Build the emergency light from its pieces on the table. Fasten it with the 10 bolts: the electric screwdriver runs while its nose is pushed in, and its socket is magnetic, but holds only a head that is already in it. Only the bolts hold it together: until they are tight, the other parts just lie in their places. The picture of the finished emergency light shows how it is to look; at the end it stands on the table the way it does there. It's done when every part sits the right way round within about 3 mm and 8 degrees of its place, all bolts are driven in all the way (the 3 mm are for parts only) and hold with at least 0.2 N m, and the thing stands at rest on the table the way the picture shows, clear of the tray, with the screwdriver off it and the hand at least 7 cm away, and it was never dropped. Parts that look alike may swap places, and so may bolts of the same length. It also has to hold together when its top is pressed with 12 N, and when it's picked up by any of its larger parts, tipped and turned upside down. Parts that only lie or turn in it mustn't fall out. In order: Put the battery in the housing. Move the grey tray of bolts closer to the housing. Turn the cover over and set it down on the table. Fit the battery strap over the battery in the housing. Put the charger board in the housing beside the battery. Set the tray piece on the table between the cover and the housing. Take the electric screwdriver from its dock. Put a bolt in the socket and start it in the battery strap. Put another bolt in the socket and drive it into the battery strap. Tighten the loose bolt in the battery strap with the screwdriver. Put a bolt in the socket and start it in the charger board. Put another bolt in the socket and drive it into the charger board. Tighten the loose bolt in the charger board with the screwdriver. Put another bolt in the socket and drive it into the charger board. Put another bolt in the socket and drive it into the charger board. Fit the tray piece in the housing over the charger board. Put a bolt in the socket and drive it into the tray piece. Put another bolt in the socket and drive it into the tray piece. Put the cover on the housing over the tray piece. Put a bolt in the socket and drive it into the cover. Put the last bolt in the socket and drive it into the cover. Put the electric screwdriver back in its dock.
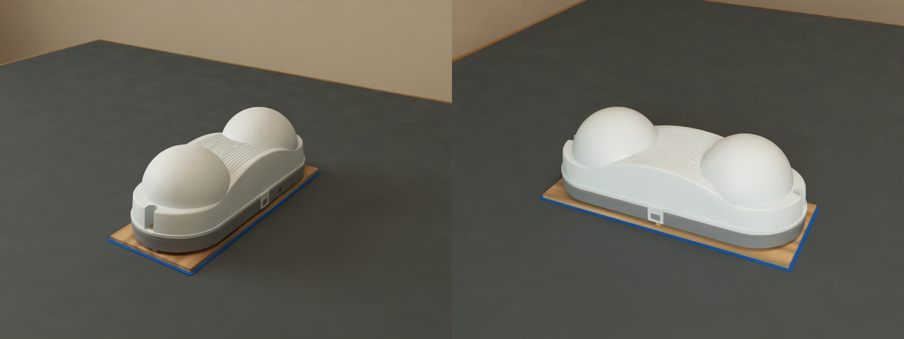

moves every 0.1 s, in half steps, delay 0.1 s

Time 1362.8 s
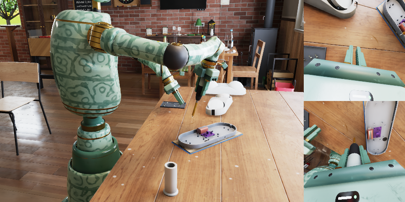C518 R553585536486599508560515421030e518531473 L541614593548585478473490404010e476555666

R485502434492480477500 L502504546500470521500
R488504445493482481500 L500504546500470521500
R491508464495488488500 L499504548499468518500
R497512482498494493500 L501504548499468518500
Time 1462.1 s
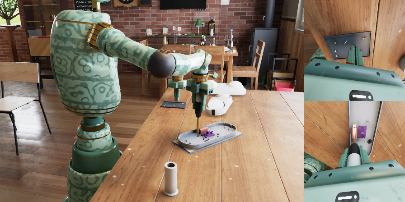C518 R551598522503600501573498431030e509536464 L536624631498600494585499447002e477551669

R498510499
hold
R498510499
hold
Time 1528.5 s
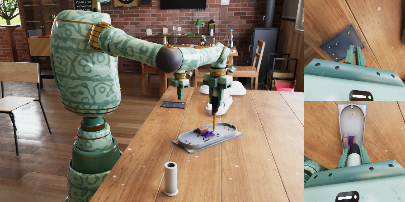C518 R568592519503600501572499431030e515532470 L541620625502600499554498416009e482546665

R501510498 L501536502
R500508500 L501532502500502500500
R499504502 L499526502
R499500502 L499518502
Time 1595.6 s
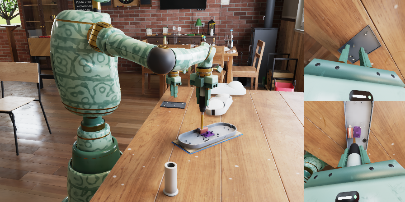C518 R554591518504600501572498431030e508532462 L532619637502600499543499410030e473547678

hold
hold
hold
hold
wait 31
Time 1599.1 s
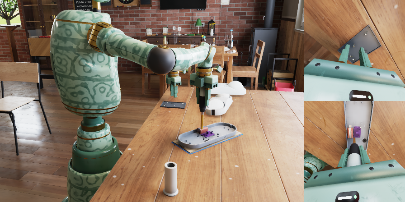C518 R555591518504600501572498431030e509532462 L532619637502600499543499410030e473547678

hold
hold
hold
hold
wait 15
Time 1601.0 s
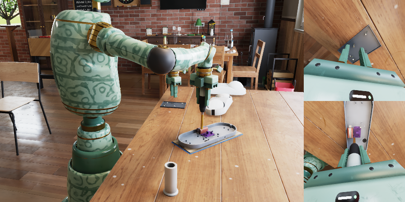C518 R555591518504600501572498431030e509532462 L532619637502600499543499410030e473547678

hold
hold
hold
hold
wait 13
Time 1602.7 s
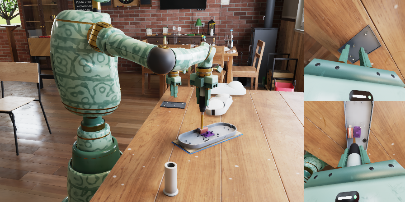C518 R555591518504600501572498431030e509532462 L532619637502600499543499410030e473547678

hold
hold
hold
hold
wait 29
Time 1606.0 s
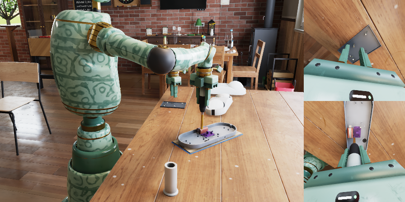C518 R555591518504600501572498431030e509532462 L532619637502600499543499410030e473547678

hold
hold
hold
hold
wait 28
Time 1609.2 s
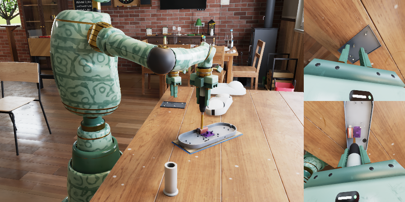C518 R555591518504600501572498431030e509532462 L532619637502600499543499410030e473547678

hold
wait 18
L498500499500498500478
R500502500 L500508500
R500508500 L500518500500496500500
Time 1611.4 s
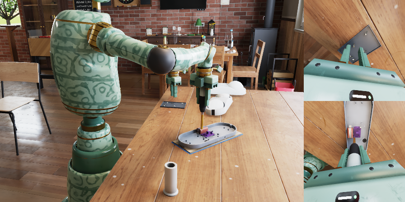C518 R555591518504600501572498431030e509532462 L532619637502600499543499410010e473547678

R498512499 L500530500500492500500
R498510499 L500536500500488500500
R498508499 L500534500
R500504500 L500528500501494498500
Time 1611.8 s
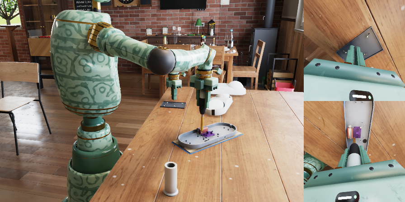C518 R555593518504600501572498431030e508533462 L532625637501600499548499413006e473550676

R500502500 L499518502
L498512501
L500508500
L500506500
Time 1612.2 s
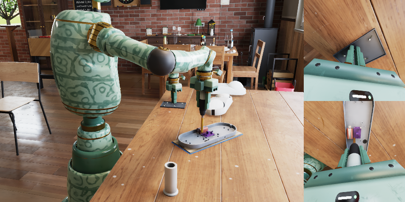C518 R555594518504600501572498431030e508533462 L532629637502600500551499414006e473552675

hold
R498498501
R498498499
hold
